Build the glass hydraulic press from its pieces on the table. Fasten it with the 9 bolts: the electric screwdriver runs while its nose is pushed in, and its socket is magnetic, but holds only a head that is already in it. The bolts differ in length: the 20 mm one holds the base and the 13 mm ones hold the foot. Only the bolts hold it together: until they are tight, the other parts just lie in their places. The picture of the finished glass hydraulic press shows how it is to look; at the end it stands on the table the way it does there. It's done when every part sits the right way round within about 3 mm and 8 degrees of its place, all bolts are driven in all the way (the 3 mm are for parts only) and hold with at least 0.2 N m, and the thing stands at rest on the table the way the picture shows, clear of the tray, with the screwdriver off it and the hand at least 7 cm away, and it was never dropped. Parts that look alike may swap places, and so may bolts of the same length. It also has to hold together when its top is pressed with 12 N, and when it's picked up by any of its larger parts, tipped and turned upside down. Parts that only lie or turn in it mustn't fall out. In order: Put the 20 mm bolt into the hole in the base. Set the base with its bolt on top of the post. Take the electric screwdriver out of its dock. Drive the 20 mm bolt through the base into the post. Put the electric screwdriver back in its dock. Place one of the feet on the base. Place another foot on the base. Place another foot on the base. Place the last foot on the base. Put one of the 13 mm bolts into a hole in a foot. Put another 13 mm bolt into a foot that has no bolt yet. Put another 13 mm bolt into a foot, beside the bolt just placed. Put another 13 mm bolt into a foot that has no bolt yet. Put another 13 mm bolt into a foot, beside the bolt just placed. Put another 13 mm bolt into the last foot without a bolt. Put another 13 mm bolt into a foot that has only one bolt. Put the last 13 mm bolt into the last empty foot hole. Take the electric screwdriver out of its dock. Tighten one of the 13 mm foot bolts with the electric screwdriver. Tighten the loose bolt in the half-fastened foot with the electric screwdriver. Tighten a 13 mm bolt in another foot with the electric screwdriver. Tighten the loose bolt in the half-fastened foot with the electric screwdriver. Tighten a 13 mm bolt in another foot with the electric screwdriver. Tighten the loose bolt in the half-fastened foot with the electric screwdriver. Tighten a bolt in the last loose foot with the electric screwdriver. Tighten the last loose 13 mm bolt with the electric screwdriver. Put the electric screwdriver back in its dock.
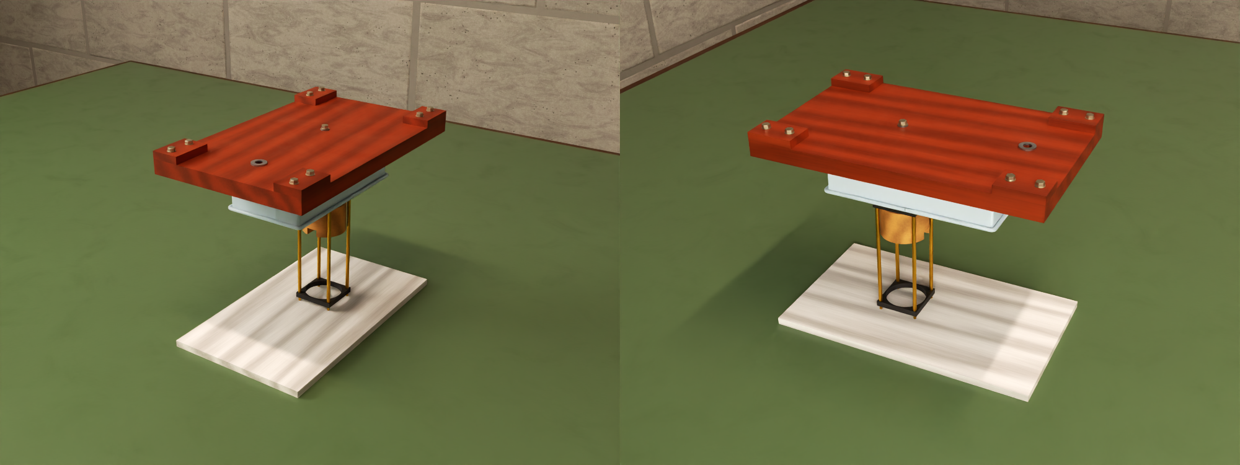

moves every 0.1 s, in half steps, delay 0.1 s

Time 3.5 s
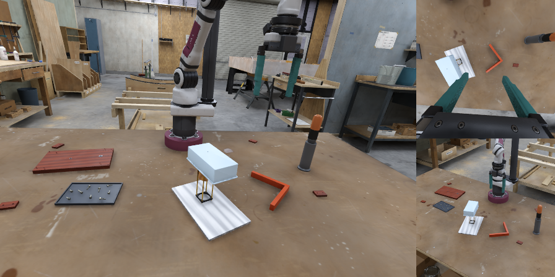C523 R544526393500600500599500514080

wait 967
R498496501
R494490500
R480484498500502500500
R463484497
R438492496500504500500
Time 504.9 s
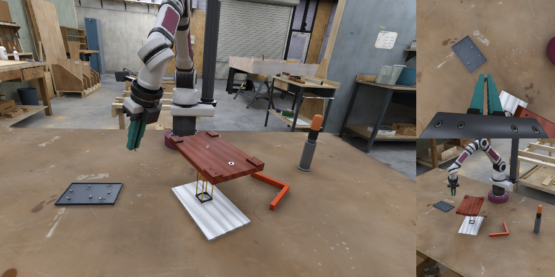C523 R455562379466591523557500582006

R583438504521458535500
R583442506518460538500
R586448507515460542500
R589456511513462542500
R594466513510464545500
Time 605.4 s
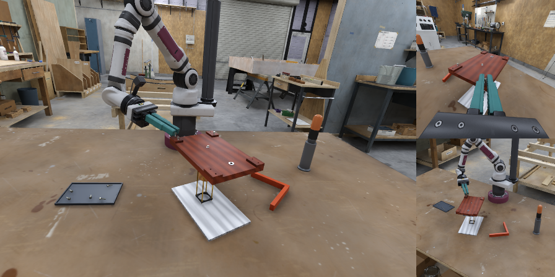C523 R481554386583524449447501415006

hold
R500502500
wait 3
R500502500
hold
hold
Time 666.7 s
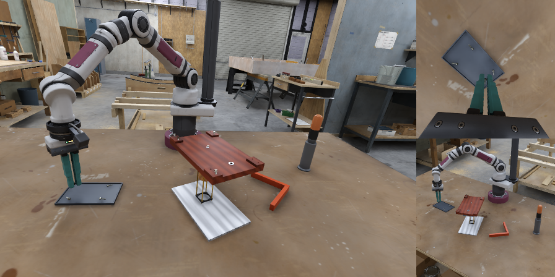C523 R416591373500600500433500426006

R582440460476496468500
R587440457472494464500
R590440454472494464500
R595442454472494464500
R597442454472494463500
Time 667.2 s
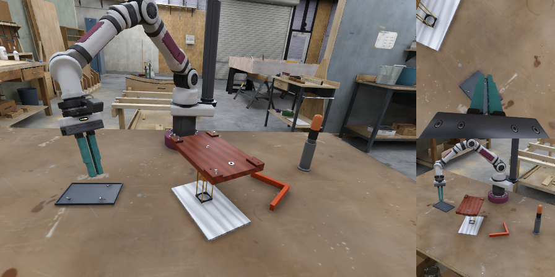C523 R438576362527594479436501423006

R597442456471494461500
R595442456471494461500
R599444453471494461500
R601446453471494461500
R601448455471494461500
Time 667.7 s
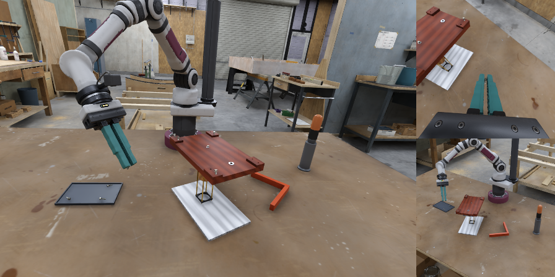C523 R464561351556573460441502419006

R600450457471494459500
R600458459471494459500
R598466460473494458500
R585478464476496463500
R567490471481498470500
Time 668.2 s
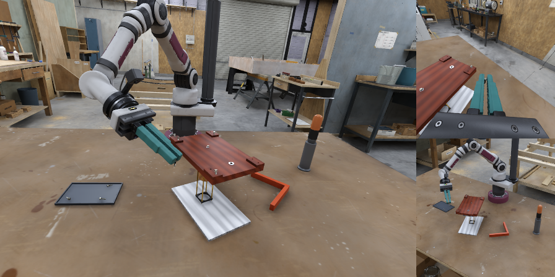C523 R490550340578538451446502416006

R542500481486498481500
R524504489493498490500
hold
R502502499499500498500
R500500500
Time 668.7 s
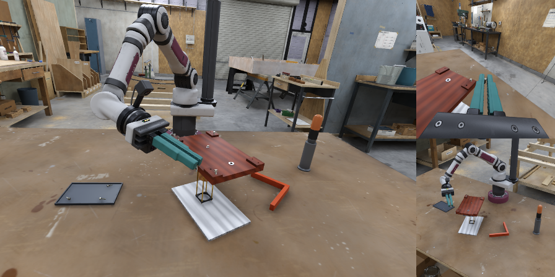C523 R498549337582525449447501415006

hold
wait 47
R503502503
R507502508
R514502519498500501500
R521504527496500501500
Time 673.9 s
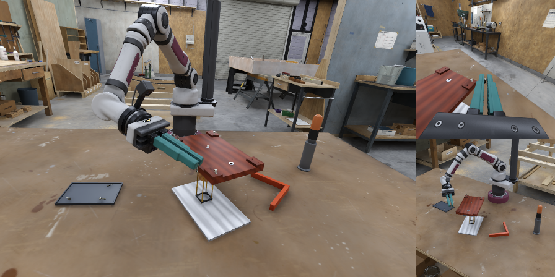C523 R498550337582524449447501415006

R523506528
R523506527499498502500
R518506524
R513508517
R510508512
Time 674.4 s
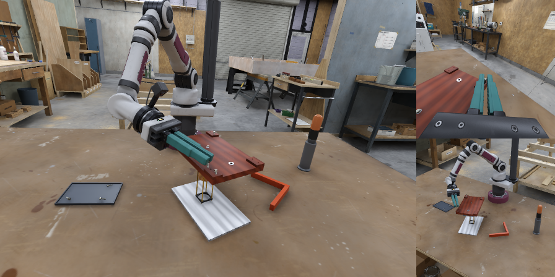C523 R504551344582525448447498415006

R507506508
hold
hold
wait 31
R501502502
R501502504
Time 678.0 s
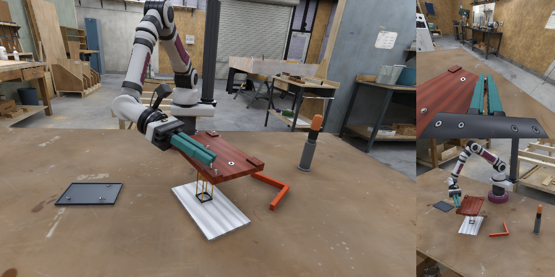C523 R505552346582525449447499415006

hold
hold
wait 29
R500502500
hold
R500502500
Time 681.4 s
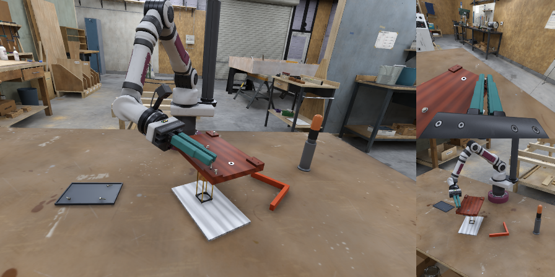C523 R505553346582525449447499415006

hold
R500502500
R500502500
R500502500
hold
R500502500
hold
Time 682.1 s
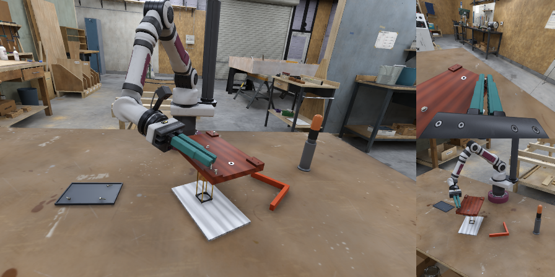C523 R505553346582525449447499415006

hold
R500502500
hold
hold
R500502500
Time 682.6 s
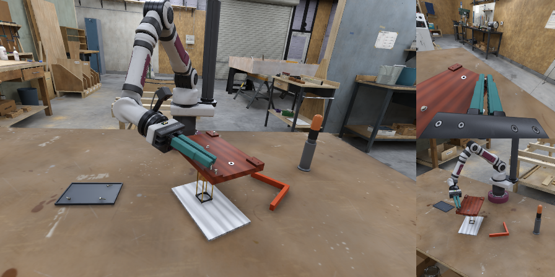C523 R505554346582525449447499415006

hold
hold
hold
R500502500
hold
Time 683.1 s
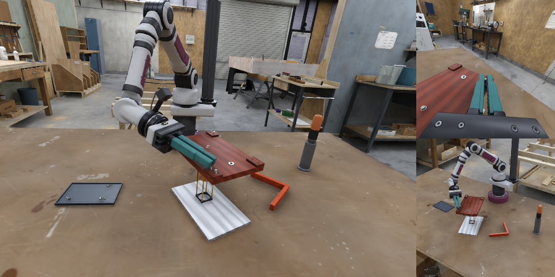C523 R505554346582525449447499415006

R500502500
hold
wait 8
R500502500
hold
R500502500
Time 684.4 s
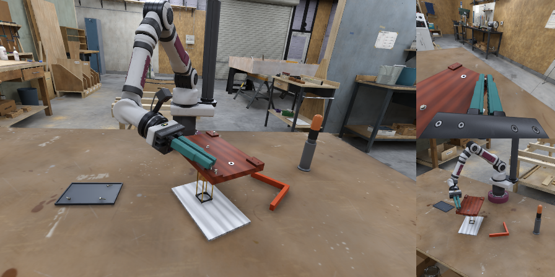C523 R505555346582525449447499415006

R500502500
R500502500
R500502500
R500502500
R500502500
hold
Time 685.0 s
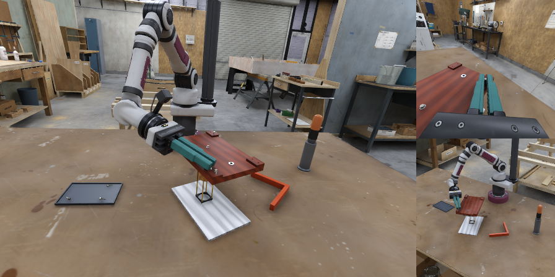C523 R505555346582525449447499415006

hold
hold
hold
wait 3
R500500500500500500514
R500500500500500500504
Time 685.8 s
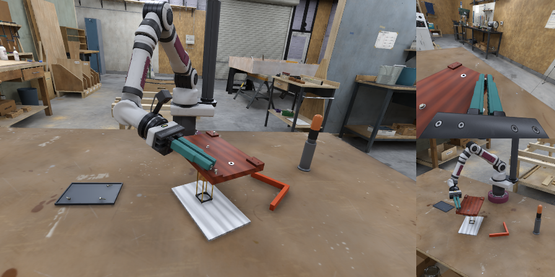C523 R505555346582525449447498415006

hold
hold
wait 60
R500498500
R500494500
R494488495501504504500
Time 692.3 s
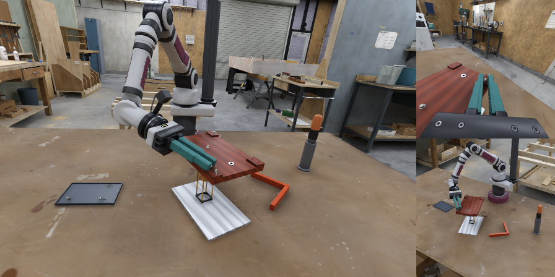C523 R505555346582525449447498415010

R484484488505508509500
R464488479511514515511
R443502469518522526500
R421520468525528534500
R406536472530532537500
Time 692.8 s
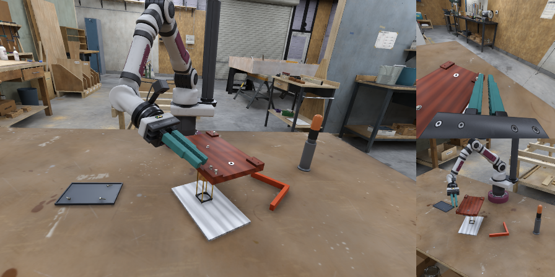C523 R498553342573537443440498420010

R398544481532536536500
R397546492533536534500
R403546504535534531500
R410546513535532527500
R412544520534530523500
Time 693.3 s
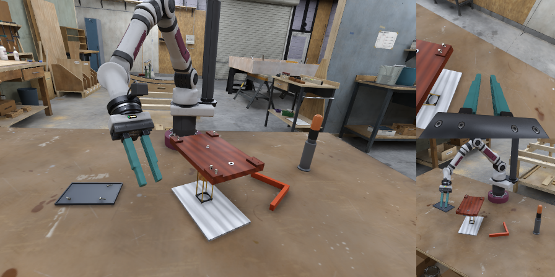C523 R473564339541571443420498440021

R413546531536530521500
R417548542537530520500
R418550554539532517500
R422556566541532517500
R427562575544532514500
